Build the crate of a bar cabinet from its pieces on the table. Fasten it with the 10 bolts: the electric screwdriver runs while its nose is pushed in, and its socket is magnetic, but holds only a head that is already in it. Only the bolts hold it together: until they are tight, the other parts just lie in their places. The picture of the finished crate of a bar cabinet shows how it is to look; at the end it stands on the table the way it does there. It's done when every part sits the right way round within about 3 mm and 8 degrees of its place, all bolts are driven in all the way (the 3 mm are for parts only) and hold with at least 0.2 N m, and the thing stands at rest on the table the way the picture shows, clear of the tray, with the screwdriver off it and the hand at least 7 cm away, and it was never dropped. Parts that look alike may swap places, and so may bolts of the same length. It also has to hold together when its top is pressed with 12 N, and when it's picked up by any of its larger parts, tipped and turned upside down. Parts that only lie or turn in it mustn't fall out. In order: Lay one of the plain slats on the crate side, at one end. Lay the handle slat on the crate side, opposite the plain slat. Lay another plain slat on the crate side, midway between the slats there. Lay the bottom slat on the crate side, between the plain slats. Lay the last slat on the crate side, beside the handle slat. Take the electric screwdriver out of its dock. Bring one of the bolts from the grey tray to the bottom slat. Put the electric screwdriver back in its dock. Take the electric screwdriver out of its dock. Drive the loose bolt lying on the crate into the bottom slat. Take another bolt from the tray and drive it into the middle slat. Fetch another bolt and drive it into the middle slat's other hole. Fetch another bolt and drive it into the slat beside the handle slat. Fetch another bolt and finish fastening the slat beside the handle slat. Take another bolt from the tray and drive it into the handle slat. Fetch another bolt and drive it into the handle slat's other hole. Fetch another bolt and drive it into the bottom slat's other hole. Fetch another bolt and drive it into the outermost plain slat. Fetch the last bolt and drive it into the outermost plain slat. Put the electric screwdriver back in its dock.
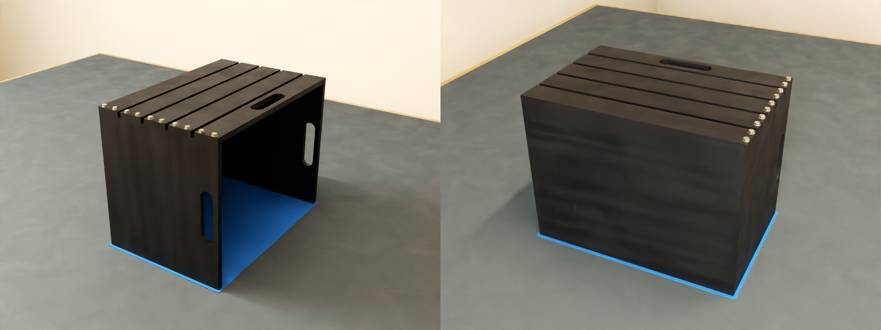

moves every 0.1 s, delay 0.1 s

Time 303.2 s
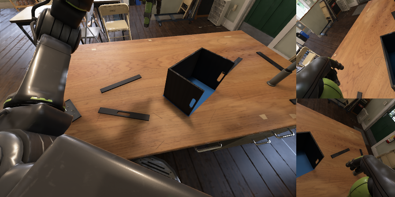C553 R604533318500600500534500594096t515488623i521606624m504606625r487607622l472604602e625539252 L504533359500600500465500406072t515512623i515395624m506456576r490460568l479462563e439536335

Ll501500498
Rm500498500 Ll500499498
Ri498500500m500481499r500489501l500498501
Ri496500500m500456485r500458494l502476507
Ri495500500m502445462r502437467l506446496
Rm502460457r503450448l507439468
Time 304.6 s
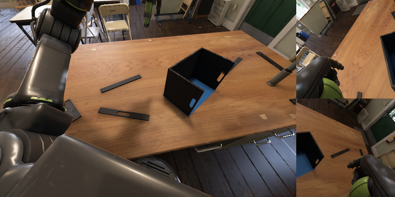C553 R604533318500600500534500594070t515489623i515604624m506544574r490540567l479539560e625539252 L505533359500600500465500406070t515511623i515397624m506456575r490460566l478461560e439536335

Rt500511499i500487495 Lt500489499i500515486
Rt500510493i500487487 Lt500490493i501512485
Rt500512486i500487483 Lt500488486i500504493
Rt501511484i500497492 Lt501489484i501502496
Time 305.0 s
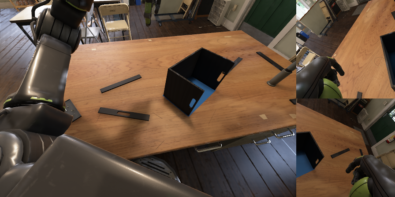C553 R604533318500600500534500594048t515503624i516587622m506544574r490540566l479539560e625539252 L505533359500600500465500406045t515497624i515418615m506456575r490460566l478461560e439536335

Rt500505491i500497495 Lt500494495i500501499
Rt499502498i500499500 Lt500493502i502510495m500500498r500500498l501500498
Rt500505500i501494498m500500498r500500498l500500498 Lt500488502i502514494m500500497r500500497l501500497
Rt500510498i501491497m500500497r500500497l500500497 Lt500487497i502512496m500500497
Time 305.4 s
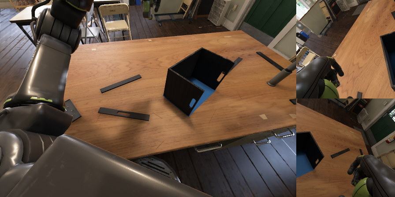C553 R604533318500600500534500594031t516515609i516578609m506544574r490540566l479539560e625539252 L505533359500600500465500406029t516484612i516425608m506456574r490460566l478461560e439536335

Rt501513497i502489496m500500497r500500497 Lt500503494i499492502m500500501r500500501l500500501
Rt500497498i499504500m500500502r500500501l500500501 Li498488504
Ri499508501
Lm500500501
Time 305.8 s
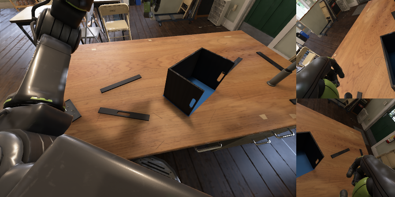C553 R604533318500600500534500594017t516524607i517569606m506544572r490540564l479539558e625539252 L505533359500600500465500406024t516480608i517426607m506456573r490460565l479461559e439536335

Rr500500501l500500501
hold
hold
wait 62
B501497502
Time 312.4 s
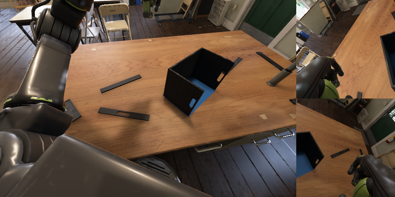C553 R604533318500600500534500594029t516516607i516577607m506544574r490540566l479539560e625539252 L505533359500600500465500406029t516483607i516423608m506456574r490460566l478461559e439536335

B502491506
B504483513
B506474519
B508466524
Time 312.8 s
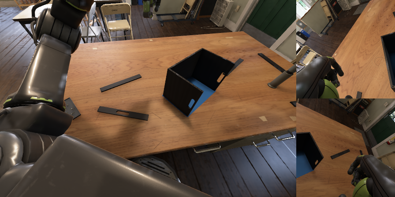C553 R605532318500600500534500594029t516516607i516577607m506544574r490540566l479539560e625539251 L505533359500600500465500406029t516483607i516423608m506456574r490460566l478461559e440536335

B510459529
B512453534
B514447538
B515443541
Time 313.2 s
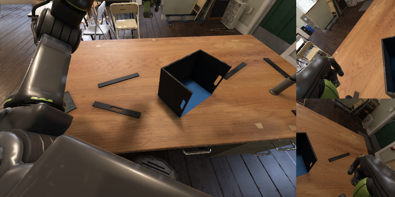C553 R605533318500600500534500594029t516516607i516577607m506544574r490540566l479539560e623539250 L505533359500600500465500406029t516483607i516423608m506456574r490460566l478461559e438536336

B516440544
B517437546
B518435547
B518435547
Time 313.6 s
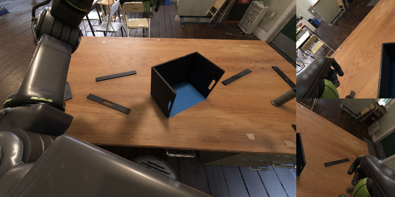C553 R604533318500600500534500594029t516516607i516577607m506544574r490540566l479539560e622539250 L505533359500600500465500406029t516483607i516423608m506456574r490460566l478461559e438536336

B518436547
B517437546
B516440544
B515444541
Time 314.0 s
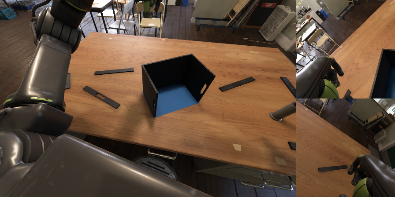C553 R604533318499600500534500594029t516516607i516577607m506544574r490540566l479539560e622539250 L505533359500600500465500406029t516483607i516423608m506456574r490460566l478461559e437536336

B514448538
B512454533
B510461528
B508468523
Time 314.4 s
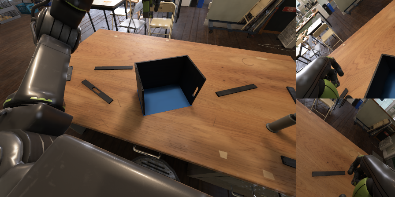C553 R604533318499600500534500594029t516516607i516577607m506544574r490540566l479539560e622539251 L504533359500600500465500406029t516483607i516423608m506456574r490460566l478461559e437536336

B506476518
B504484512
B501492505
hold
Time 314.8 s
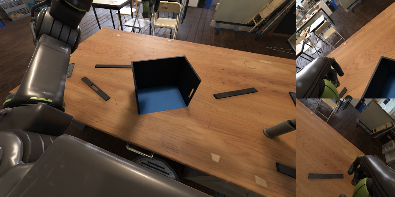C553 R604533318499600500534500594029t516516607i516577607m506544574r490540566l479539560e623539252 L504533359500600500465500406029t516483607i516423608m506456574r490460566l478461559e438536335

hold
hold
hold
hold
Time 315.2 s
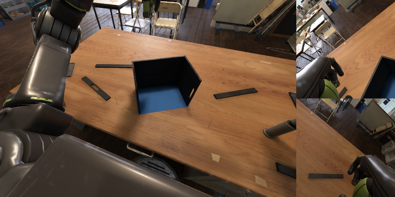C553 R604532318500600500534500594029t516516607i516577607m506544574r490540566l479539560e625539252 L504533359500600500465500406029t516483607i516423608m506456574r490460566l478461559e439536335

hold
hold
hold
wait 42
L498501500
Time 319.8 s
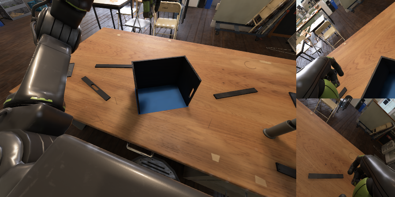C553 R604533318500600500534500594029t516516607i516577607m506544574r490540566l479539560e625539252 L505533359500600500465500406029t516483607i516423608m506456574r490460566l478461559e439536335

L494506503500499500500e490501498
L487513508500498500500e478501496
L478523514500497500500e465502493
L473532519500496500500e460506490
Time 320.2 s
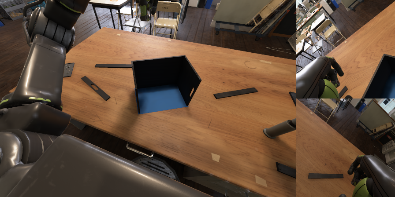C553 R604532318500600500534500594029t516516607i516577607m506544574r490540566l479539560e625539252 L501537362500600500467500406029t516483607i516423608m506456574r490460566l478461559e435536334

L470538522500496499500
L470539522500496499500
L470539522500495500500
L470540523500495500500e473520489
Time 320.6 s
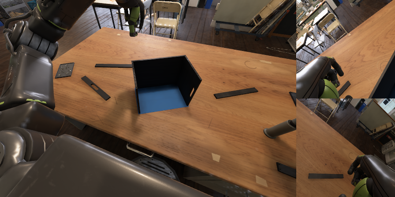C553 R604532318500600500534500594029t516516607i516577607m506544574r490540566l479539560e625539252 L489553371500600500473500404029t516483607i516423608m506456574r490460566l478461559e420541330

L469540523500495500500
L468540523501495500500
L469540524501496500500
L469540525500496500500
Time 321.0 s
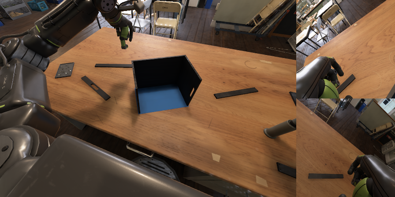C553 R604532318500600500534500594029t516516607i516577607m506544574r490540566l479539560e625539252 L478569380500600500479500402029t516483607i516423608m506456574r490460566l478461559e409550325

L469539524500495500500
L468538523501495500500
L468538523501495500500
L469538523501495500500
